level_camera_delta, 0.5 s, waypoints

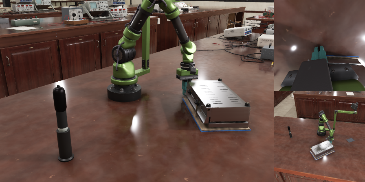R 247 461 1197, 2 100 -5, 96 0 29, 6. Camera 479, 0 35 94, 100 0 0

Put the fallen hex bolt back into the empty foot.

R494492543500483500499
